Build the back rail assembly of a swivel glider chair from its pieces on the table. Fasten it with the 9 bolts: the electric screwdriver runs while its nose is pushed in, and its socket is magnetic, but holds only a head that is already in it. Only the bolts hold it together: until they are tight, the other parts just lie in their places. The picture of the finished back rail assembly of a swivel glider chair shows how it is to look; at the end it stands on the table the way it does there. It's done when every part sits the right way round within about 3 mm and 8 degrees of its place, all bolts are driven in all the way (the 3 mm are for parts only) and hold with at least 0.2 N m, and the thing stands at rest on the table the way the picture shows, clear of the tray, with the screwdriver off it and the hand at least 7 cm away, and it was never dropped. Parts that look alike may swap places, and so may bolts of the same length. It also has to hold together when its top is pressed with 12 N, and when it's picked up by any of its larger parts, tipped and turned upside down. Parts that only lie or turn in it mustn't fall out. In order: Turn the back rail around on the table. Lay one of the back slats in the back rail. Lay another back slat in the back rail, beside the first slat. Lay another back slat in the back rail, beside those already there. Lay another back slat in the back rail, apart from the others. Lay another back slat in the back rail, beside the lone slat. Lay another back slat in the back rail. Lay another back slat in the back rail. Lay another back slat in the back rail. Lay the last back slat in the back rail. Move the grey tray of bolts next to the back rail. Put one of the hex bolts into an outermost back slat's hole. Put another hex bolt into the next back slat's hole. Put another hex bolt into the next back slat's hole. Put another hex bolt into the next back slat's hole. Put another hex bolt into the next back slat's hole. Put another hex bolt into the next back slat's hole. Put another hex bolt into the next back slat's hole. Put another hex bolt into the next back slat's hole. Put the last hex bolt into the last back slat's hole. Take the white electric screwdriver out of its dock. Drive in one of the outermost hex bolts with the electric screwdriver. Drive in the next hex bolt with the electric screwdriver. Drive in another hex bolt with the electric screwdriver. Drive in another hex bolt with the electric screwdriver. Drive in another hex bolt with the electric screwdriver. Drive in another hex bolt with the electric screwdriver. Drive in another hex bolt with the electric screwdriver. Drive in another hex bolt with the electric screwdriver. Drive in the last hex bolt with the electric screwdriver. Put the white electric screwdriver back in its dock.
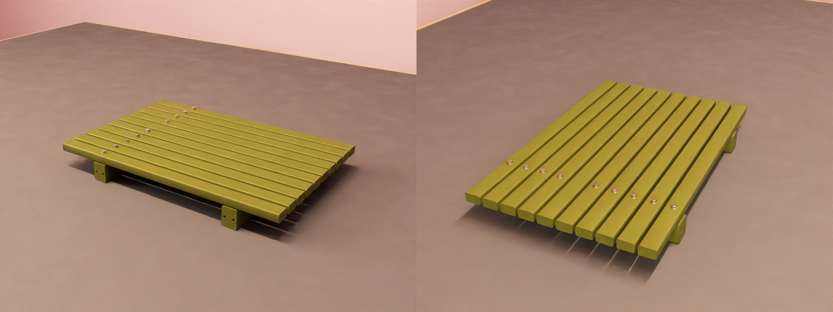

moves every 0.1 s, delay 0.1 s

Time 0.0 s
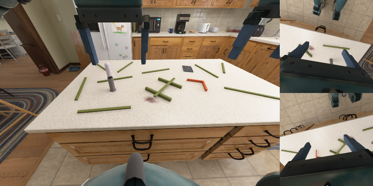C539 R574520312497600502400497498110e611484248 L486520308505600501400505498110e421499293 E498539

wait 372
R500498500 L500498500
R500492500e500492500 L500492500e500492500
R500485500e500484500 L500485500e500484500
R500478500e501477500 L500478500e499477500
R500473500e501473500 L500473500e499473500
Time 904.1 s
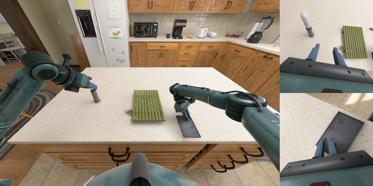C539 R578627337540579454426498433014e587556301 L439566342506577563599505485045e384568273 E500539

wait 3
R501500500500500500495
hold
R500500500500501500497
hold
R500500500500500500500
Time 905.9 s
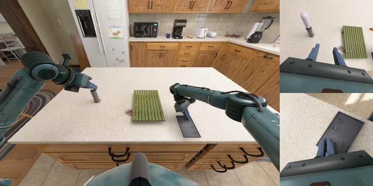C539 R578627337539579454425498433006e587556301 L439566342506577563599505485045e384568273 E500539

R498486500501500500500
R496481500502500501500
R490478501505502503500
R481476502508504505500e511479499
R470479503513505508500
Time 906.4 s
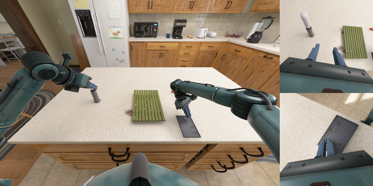C539 R576619338537582457425500434006e591551300 L439566342506577563599505485045e384568273 E500539

R462482505517506510500
R456485506519507511500e510490495
R453489506520508512500
R450490506522509513500
R450491505522509513500
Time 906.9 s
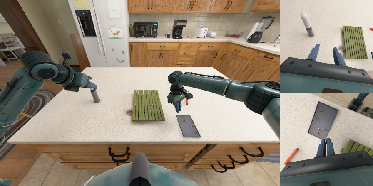C539 R555610341518597482417505444006e596544298 L439566342506577563599505485045e384568274 E500539

R449492506522508513500
R449495507522508513500
R449497506522508513500
R449498506522508513500
R450501505522508513500
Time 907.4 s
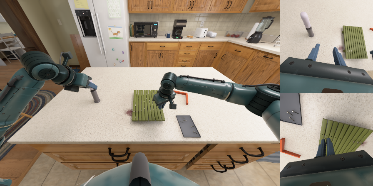C539 R527606345495597522409505460006e596546298 L439566342506577563599505485045e384568273 E500539

R454503505521508512500
R463508504517506510500
R472512503512505508500
R483515502508503505500
R492515501504501502500
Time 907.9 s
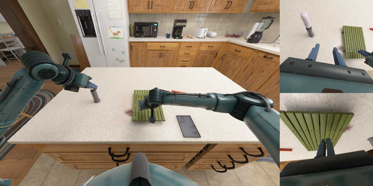C539 R505609348482582554404497472006e588555301 L439566342506577563599505485045e384568273 E500539

R498512501
R500509501e499501500
R501505501
hold
hold
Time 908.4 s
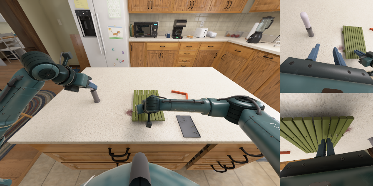C539 R503614349481580557404497473006e586559300 L439566342506577563599505485045e384568273 E500539

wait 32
R500501499
R500502499500501501500
R501502499
R501502499
R500502499
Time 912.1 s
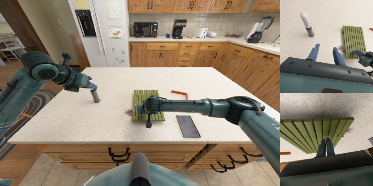C539 R503615349481580557404496473006e586559300 L439566342506577563599505485045e384568273 E500539

R500502500
R500502501
R500502500
R500502500
hold
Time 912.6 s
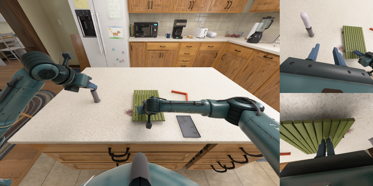C539 R503616348481580557404496474006e586560300 L439566342506577563599505485045e384568273 E500539

R500500500
R500500500
R500501500
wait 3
R500501500
hold
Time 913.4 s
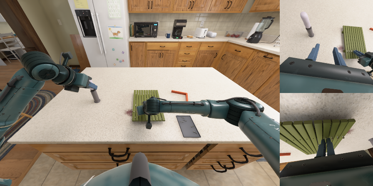C539 R503617349481580557404496473006e586560300 L439566342506577563599505485045e384568273 E500539

hold
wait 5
R500501500
hold
R500501501
hold
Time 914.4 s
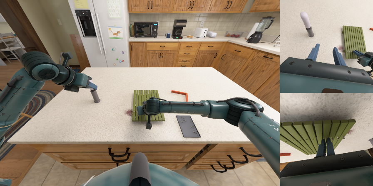C539 R503617349481580557404496473006e586560300 L439566342506577563599505485045e384568273 E500539

R500501500
hold
hold
R500501500
hold
R500501500
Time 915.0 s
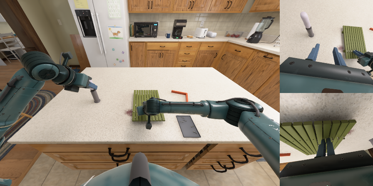C539 R503618349481580557404496473006e586561300 L439566342506577563599505485045e384568273 E500539

hold
hold
hold
hold
Re500537485
hold
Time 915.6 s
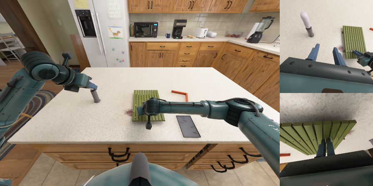C539 R503617349481580557404496473006e586561300 L439566342506577563599505485045e384568273 E500539

hold
R500499501501500500500
R500500500
hold
hold
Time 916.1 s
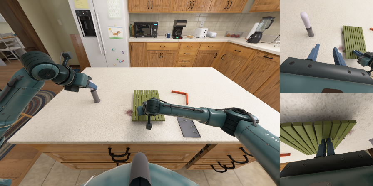C539 R503618349481579558404496473006e586570296 L439566342506577563599505485045e384568273 E500539

hold
hold
hold
hold
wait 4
R500499500
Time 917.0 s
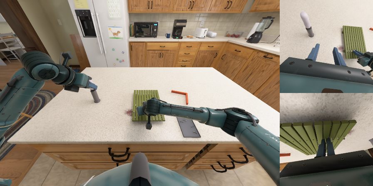C539 R503618349481579558404496473006e586570296 L439566342506577563599505485045e384568273 E500539

R500499500500500500504
R500498500
hold
R500498500
R500497500
